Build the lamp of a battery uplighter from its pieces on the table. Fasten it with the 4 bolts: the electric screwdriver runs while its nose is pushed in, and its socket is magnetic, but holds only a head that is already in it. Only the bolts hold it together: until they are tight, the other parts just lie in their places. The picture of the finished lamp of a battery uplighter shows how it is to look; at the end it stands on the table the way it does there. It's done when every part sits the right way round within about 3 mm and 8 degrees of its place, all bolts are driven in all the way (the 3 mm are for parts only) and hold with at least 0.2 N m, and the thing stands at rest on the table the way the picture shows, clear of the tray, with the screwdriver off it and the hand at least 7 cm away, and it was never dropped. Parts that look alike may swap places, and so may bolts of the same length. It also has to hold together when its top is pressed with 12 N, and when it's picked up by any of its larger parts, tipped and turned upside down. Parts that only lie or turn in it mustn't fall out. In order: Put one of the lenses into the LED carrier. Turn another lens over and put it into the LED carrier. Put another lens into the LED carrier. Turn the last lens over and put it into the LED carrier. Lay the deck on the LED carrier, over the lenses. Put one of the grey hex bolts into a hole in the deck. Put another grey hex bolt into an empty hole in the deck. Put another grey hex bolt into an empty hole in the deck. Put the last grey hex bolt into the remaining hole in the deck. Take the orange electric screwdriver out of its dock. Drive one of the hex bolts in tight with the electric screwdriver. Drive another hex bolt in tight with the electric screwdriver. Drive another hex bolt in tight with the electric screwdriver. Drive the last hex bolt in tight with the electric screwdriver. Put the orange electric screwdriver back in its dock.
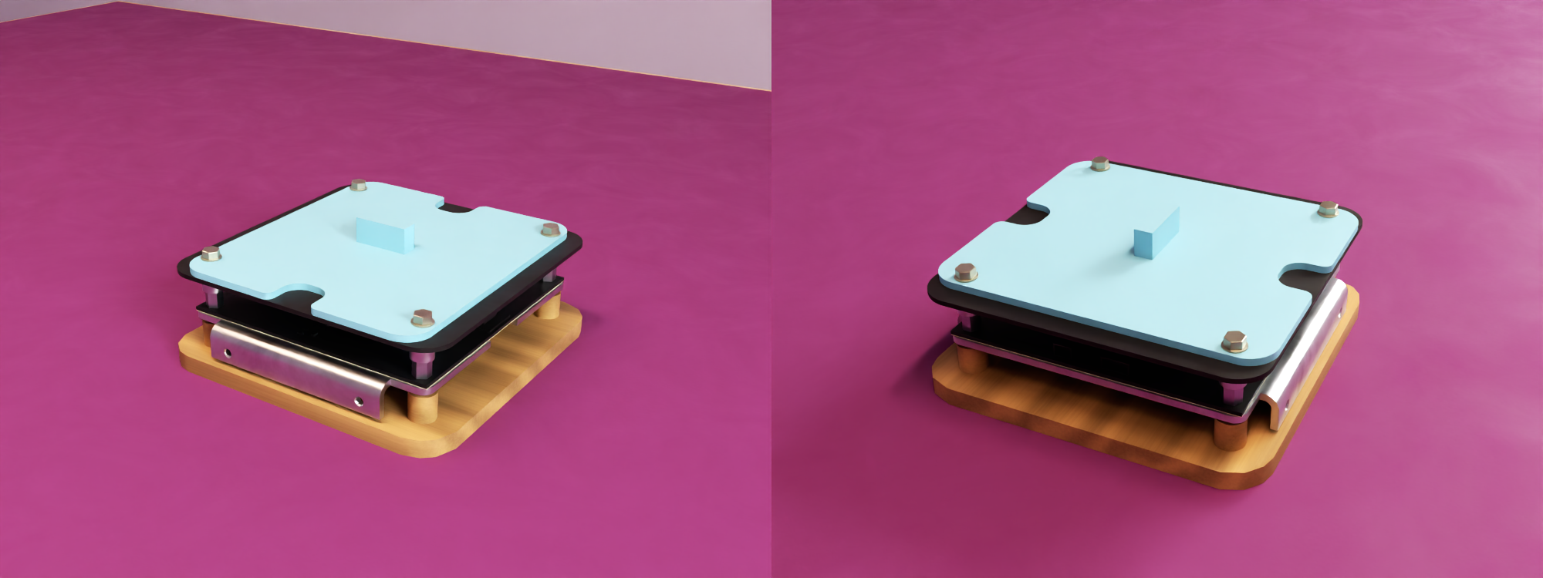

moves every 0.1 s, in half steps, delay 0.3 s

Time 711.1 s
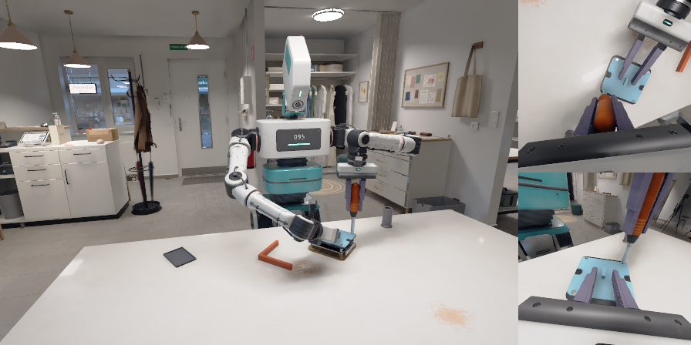C514 R570619487556543571579501438036e480569489 L589597490500600500401500513031e653541526

L500510500
L500510500
L500510500
L499510498
hold
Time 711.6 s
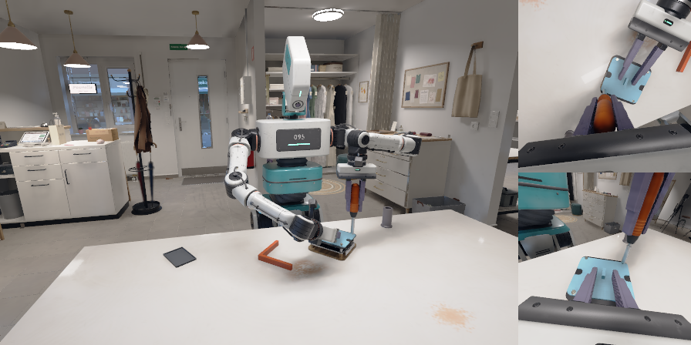C514 R570619487556543571579501438036e480569489 L589597490500600500401500513031e653542526

L501510497
L501512497
hold
L502510499
hold
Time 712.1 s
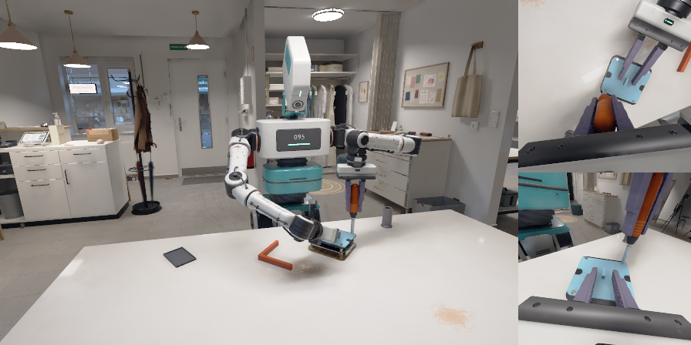C514 R570619487556543571579501438036e480569489 L589598490501600501401500513031e653542526

L502510499
hold
hold
L500510500
hold
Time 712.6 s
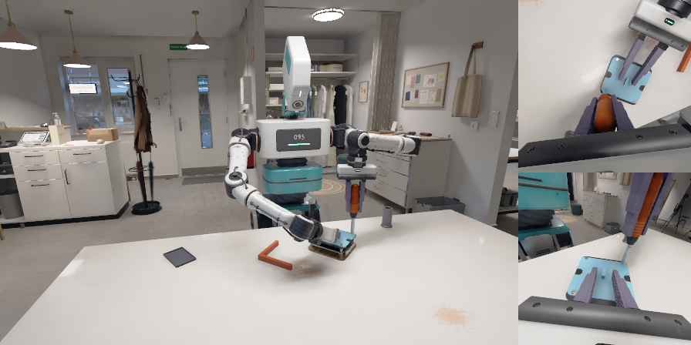C514 R570619487556543571579501438036e480569489 L589598490500600500401500513031e653542526

L502512499
hold
hold
hold
hold
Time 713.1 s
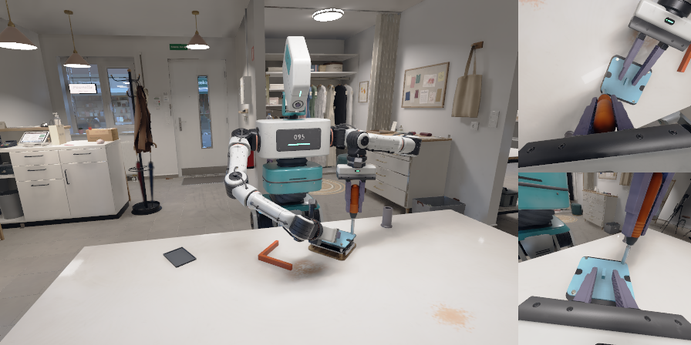C514 R570619487556543571579501438036e480569489 L589598490500600500401500513031e653542527

hold
L501512497
hold
hold
hold
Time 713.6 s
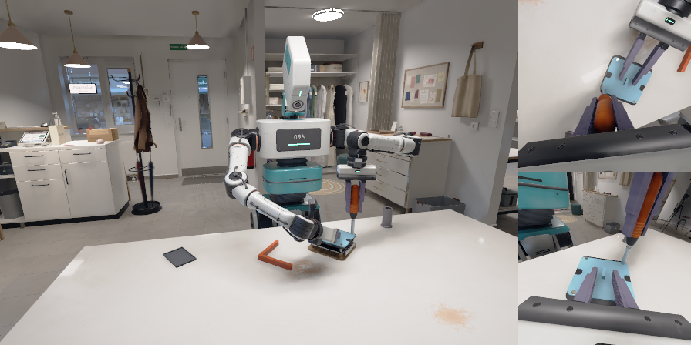C514 R570619487556543571579501438036e480569489 L589598490500600500401500513031e653542526

hold
hold
hold
hold
hold
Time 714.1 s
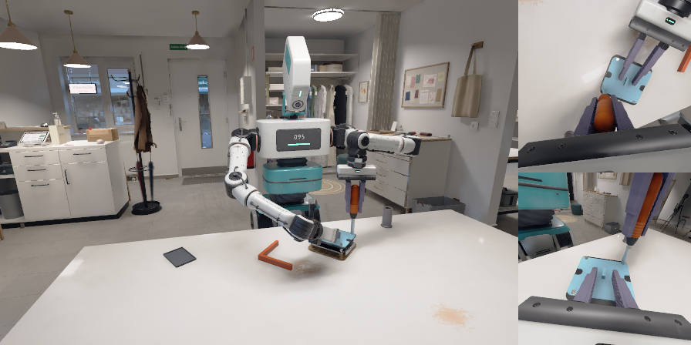C514 R570619487555543571579501438036e480569489 L589598490500600500401500513031e653542526

hold
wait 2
Le494544501
hold
hold
L502510499
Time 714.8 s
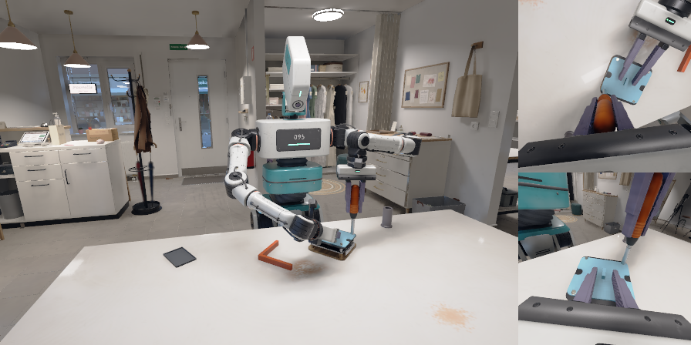C514 R570619487556543571579501438035e480569489 L589598490500600501401500513031e652545526

L501498497e504488500
L500484496e503470498
L493474488
L484466477e485462483
L473478465e473462475
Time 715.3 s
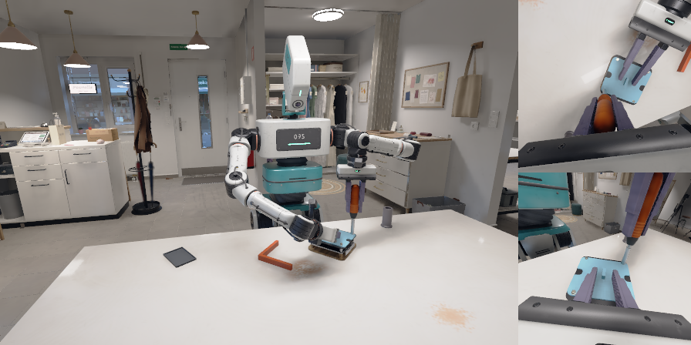C514 R570619487556543571579501438036e480570489 L589597490500600501401500513031e652544526

Re497504499 L464490449
L457500442e450490461
L453502440
L454498437
L456502440
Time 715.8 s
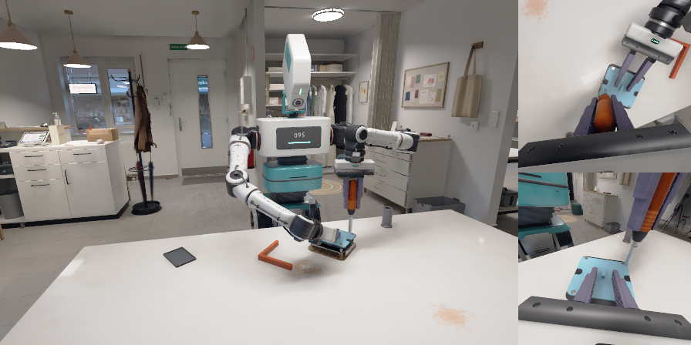C514 R570619487556543571579501438036e480569489 L582593481500600501401500513031e643538518

L465502451
L473502465
L487502480
L496500493
hold
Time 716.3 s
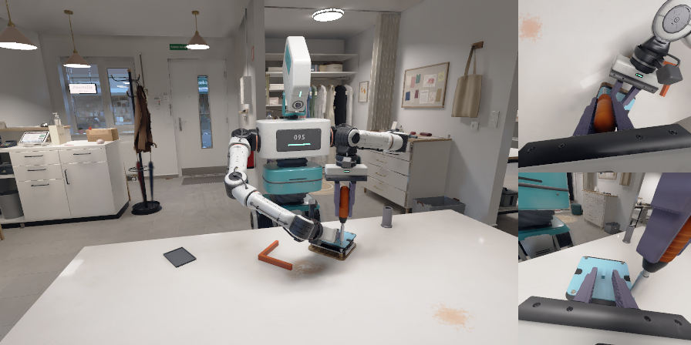C514 R570619487556543571579501438036e480569489 L571593466500600501401500513031e629536510

hold
hold
hold
hold
hold
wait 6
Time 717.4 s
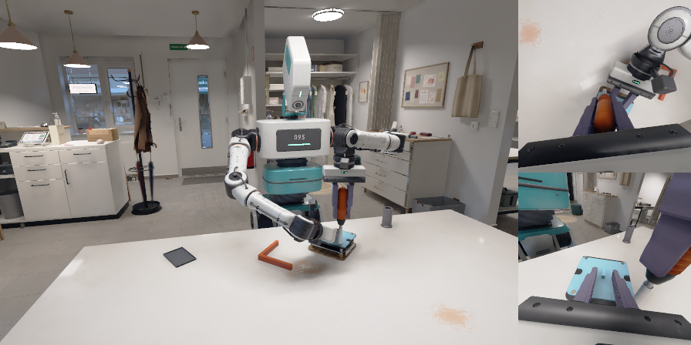C514 R570619487556543571579501438036e480569489 L570593465500600500401500513031e628536510

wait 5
L503500501
L507500507
L511502514
L511502517
L509502515
L505504508
L501504502
L500504500
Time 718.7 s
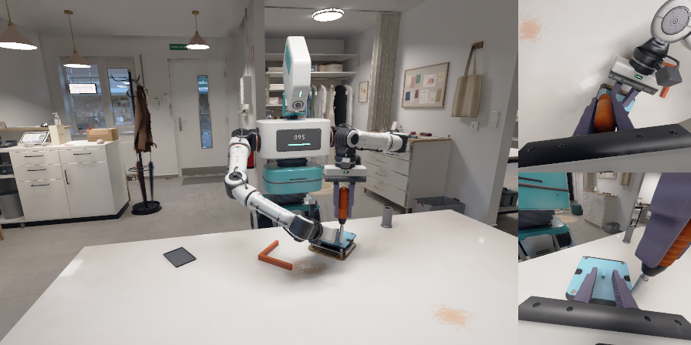C514 R570619487556543571579501438036e480569489 L572594468500600500401500513031e632537512

L500504500
L499504498
hold
L501504497
L502504499
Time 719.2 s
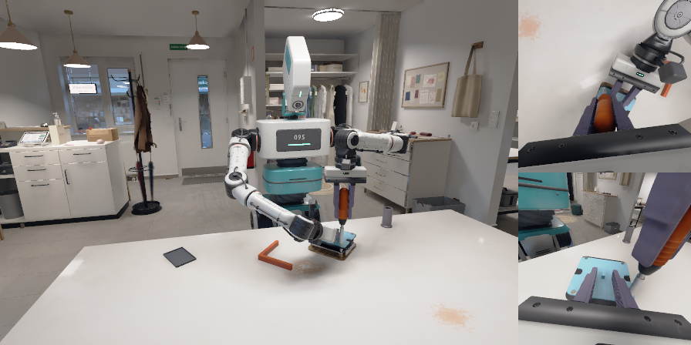C514 R570619487556543571579501438036e480569489 L572595469500600500401500513031e632538512

L501506502
L498508501
hold
L500508500
hold
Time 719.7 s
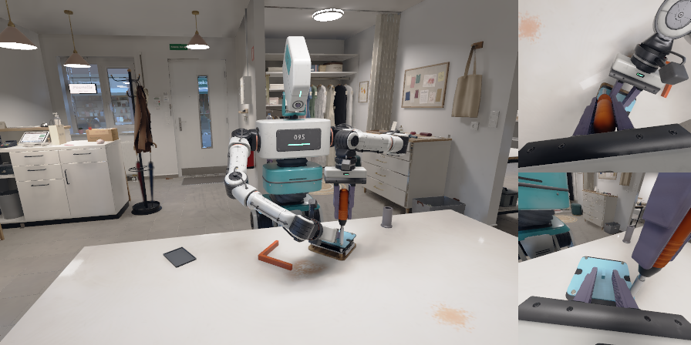C514 R570619487556543571579501438036e480569489 L572595469500600499401500513031e632538512

hold
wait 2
L500508500
L500510500
L500512500
L500512500
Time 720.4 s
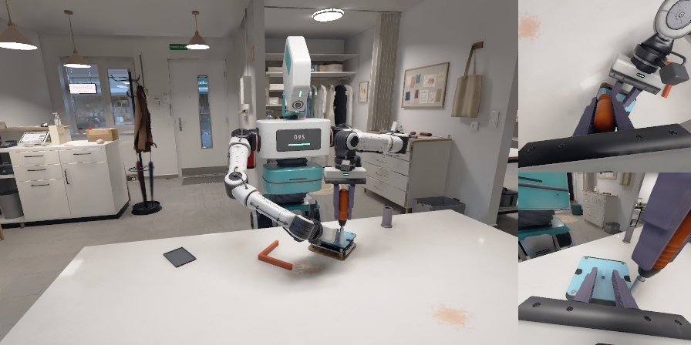C514 R570619487556543571579501438036e480569489 L572596469500600500401500513031e632538512

L500512500
hold
L500510500
L500512500
hold
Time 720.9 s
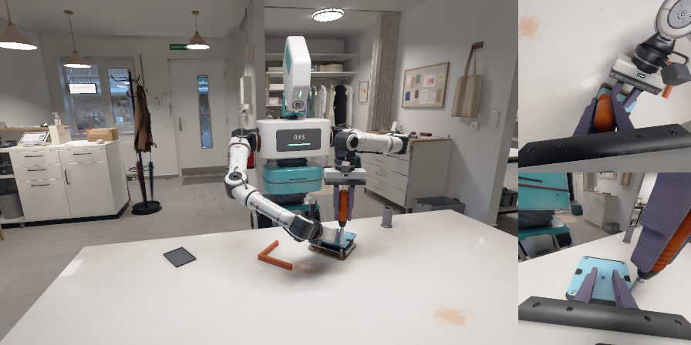C514 R570619487556543571579501438036e480569489 L572597469501600500401501513031e632538512

L502510499
L502512499
L503512498
hold
L503512501
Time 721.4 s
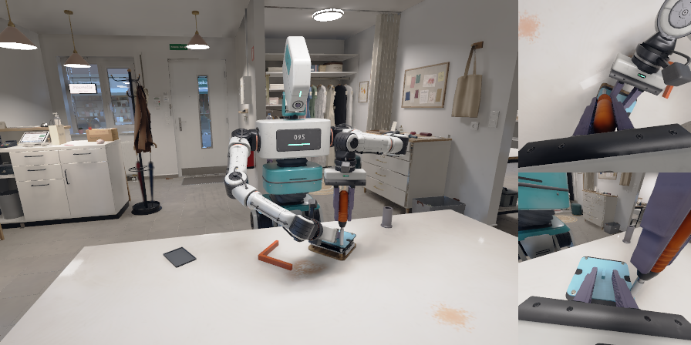C514 R570619487556543571579501438036e480569489 L572597468500600500401500513031e632539512

L501512502
L500512500
hold
L499512498
hold
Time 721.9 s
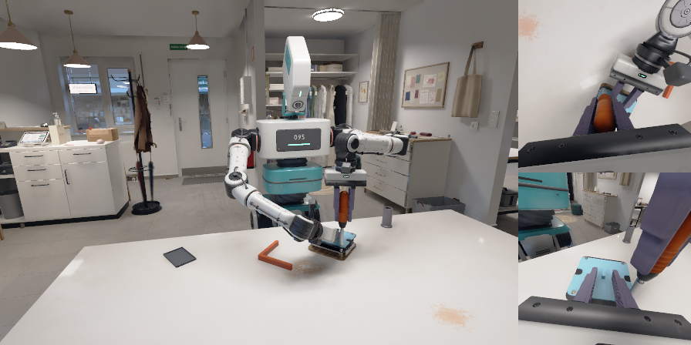C514 R570619487556543571579501438036e480569489 L573597469500600500401500513031e633539512

L501512497
hold
hold
L502512499
hold
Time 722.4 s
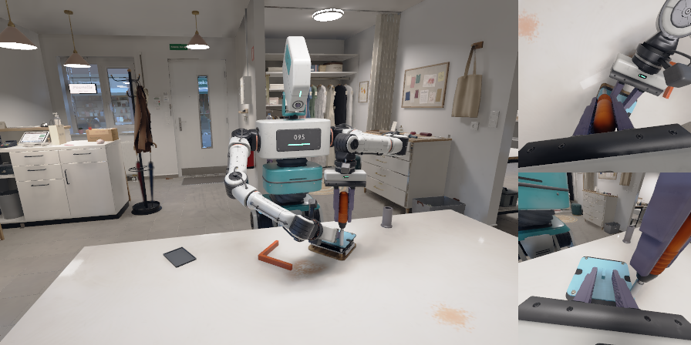C514 R570619487556543571579501438036e480569489 L572598468501600500401500513031e632539512

hold
L500512500
hold
L502512499
L502512499
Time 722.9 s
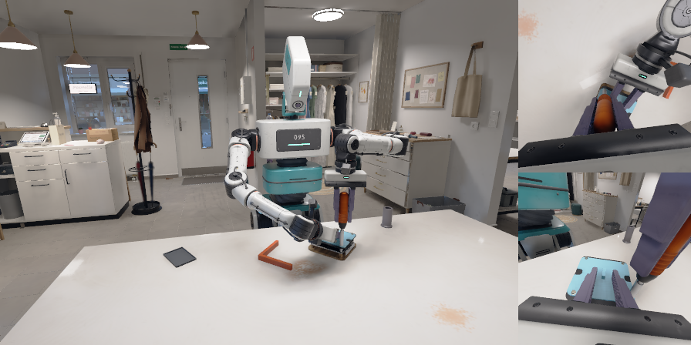C514 R570619487556543571579501438036e480569489 L573598468500600500401500513031e632539512

hold
hold
L500512500
hold
L502514499
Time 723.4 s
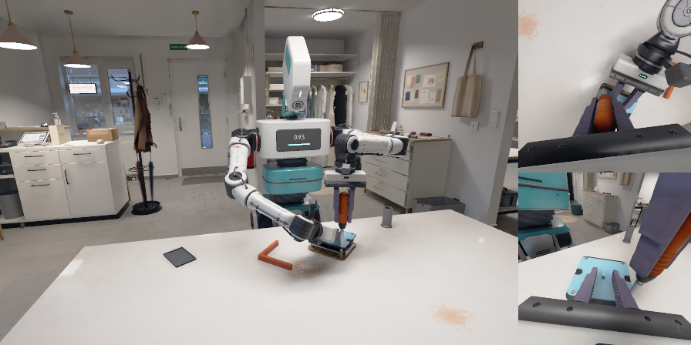C514 R570619487556543571579501438036e480569489 L573598468500600500401500512031e633540512

hold
hold
L500512500
hold
hold
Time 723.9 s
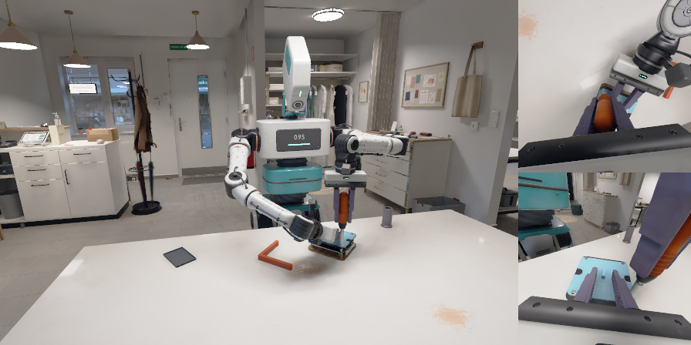C514 R570619487556543571579501438036e480569489 L573598468500600500401500513031e632540512

L502514499
hold
L502512499
hold
hold
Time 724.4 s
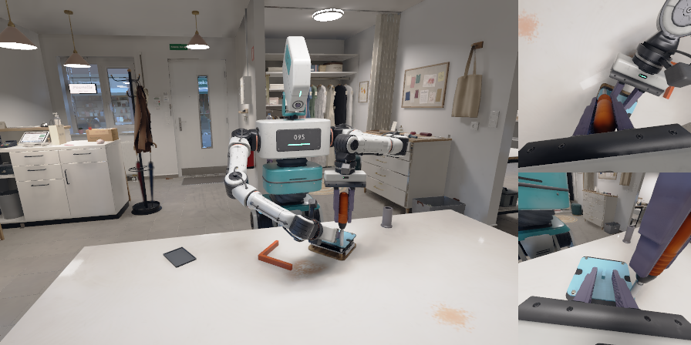C514 R570619487556543571579501438036e480569489 L573598468500600500401500513031e632540512

hold
hold
hold
hold
hold
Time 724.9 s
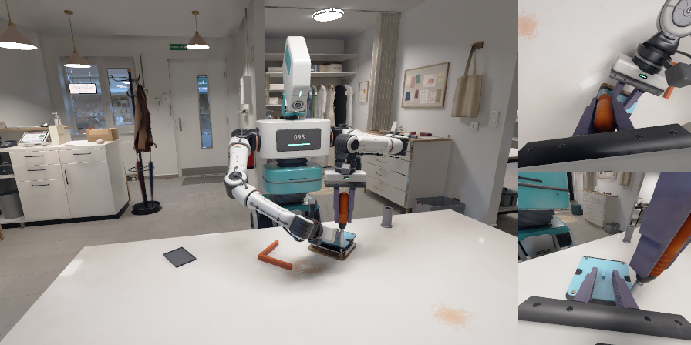C514 R570619487556543571579501438036e480569489 L573598468500600500401500513031e632540512

hold
hold
hold
hold
hold
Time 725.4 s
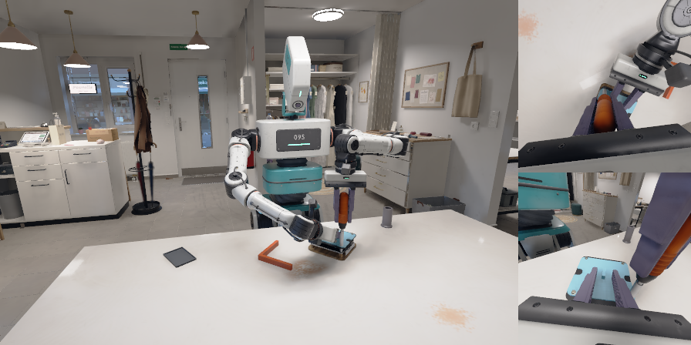C514 R570619487556543571579501438036e480569489 L573598468500600500401500513031e632540512

hold
hold
hold
hold
hold
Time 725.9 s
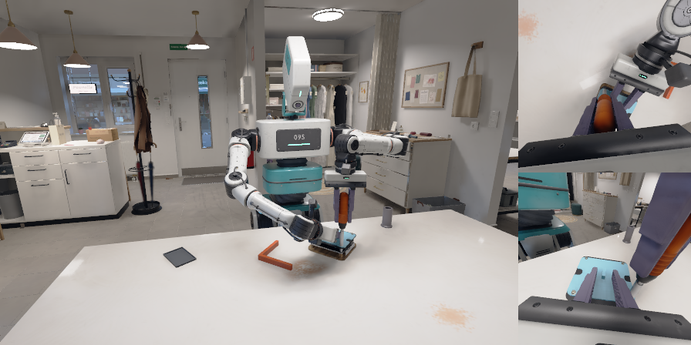C514 R570619487556543571579501438036e480569489 L573598468500600500401500513031e632540512

hold
hold
hold
hold
hold
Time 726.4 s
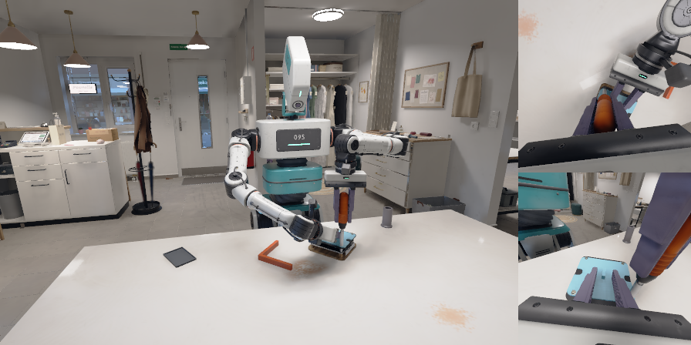C514 R570619487556543571579501438036e480569489 L573598468500600500401500513031e633540512

hold
hold
L500512500
hold
hold
hold
